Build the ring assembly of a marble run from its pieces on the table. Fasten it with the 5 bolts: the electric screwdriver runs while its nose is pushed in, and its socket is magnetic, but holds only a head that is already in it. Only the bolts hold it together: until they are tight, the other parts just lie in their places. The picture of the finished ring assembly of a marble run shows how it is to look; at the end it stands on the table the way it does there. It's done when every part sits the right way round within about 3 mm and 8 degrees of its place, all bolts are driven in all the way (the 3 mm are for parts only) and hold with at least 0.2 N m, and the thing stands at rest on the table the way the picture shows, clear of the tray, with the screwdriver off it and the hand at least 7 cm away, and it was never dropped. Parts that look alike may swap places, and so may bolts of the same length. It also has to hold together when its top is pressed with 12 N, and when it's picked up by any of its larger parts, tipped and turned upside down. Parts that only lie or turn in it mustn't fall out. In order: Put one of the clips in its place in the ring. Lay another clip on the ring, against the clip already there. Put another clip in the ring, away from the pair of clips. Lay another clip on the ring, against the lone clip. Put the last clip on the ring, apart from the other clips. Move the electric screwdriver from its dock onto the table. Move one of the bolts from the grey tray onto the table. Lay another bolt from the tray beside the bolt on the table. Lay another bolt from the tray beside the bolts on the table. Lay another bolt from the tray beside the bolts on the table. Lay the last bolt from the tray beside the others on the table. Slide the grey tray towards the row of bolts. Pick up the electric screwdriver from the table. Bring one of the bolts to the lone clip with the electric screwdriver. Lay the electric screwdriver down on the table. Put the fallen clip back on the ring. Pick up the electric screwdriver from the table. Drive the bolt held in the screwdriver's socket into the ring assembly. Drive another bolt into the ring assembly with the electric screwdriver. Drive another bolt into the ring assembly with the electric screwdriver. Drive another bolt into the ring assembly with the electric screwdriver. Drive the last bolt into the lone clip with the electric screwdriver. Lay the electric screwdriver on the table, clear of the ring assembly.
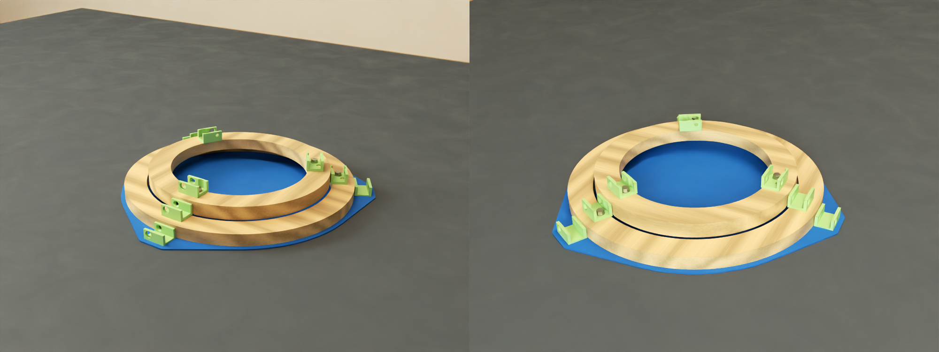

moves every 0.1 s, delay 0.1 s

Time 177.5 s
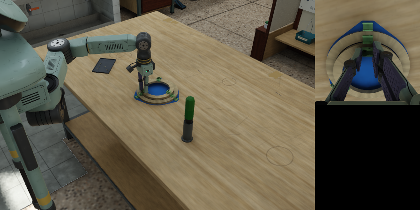C539 R482726558500600500459500591020e392671547

R500502500500500500507
hold
hold
hold
hold
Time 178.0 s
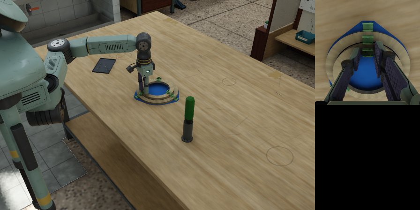C539 R482727558500600500459500591027e392671547

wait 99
R500499500
R500495500
R500490500
R500483501
R500478501
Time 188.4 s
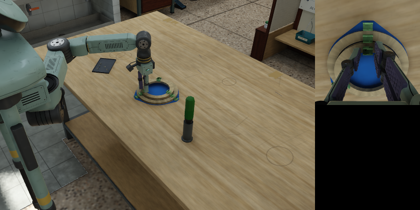C539 R482723558500600500459500591027e392670547

R500475500
R500477498
R500482499
R499489500
